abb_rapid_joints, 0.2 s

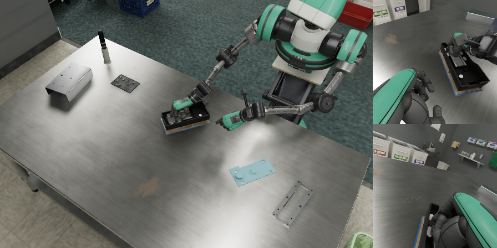R joints 33 34 -15 88 -2 -60 67, 666 -390 61, 43 0 -90, 66 -68 31, 0, tips 21 44 80, 17 49 125, 7 44 74, -10 40 66, -22 39 59. L joints 68 -2 -49 59 66 -67 22, 564 -168 123, -43 -43 -79, -82 55 15, 16, tips 17 -25 107, 17 -69 108, 6 -43 74, -9 -40 66, -22 -39 60. Torso joints 210. Base. Camera 1529 248 1349, -53 -35 -77, -55 83 -1
T_ROB_R: MoveAbsJ [33.0,33.6,-14.9,87.8,-2.0,-59.7,67.2], vmax, fine, tool0;
T_ROB_R: g_MoveTo 0.0;
T_ROB_R: Set_thumb [21.2,43.8,80.3];
T_ROB_R: Set_index [17.0,48.6,124.8];
T_ROB_R: Set_middle [6.6,43.6,73.8];
T_ROB_R: Set_ring [-10.2,40.2,65.8];
T_ROB_R: Set_little [-22.2,39.3,59.5];
T_ROB_L: MoveAbsJ [68.3,-1.8,-48.5,58.9,66.1,-67.4,21.6], vmax, fine, tool0;
T_ROB_L: g_MoveTo 16.0;
T_ROB_L: Set_thumb [16.8,-25.0,106.7];
T_ROB_L: Set_index [17.3,-68.6,107.7];
T_ROB_L: Set_middle [6.5,-43.4,74.2];
T_ROB_L: Set_ring [-9.5,-40.3,65.9];
T_ROB_L: Set_little [-21.5,-39.0,59.6];
Set_torso [210.1];
Set_base [0.0,0.0,0.0];

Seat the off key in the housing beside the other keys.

T_ROB_R: MoveAbsJ [33.5,33.5,-14.9,87.2,-1.9,-59.4,67.0], vmax, fine, tool0;
T_ROB_R: g_MoveTo 0.2;
T_ROB_R: Set_thumb [21.2,43.9,80.3];
T_ROB_R: Set_index [17.0,44.9,123.9];
T_ROB_R: Set_middle [6.6,43.6,73.9];
T_ROB_R: Set_ring [-10.2,40.2,65.4];
T_ROB_R: Set_little [-21.3,38.7,58.9];
T_ROB_L: g_MoveTo 15.9;
T_ROB_L: Set_thumb [16.7,-24.8,106.7];
T_ROB_L: Set_index [17.2,-67.9,107.7];
T_ROB_L: Set_middle [6.5,-43.3,73.6];
T_ROB_L: Set_ring [-9.5,-39.5,65.7];
T_ROB_L: Set_little [-20.6,-39.3,59.8];
Set_base [-0.1,0.0,0.0];
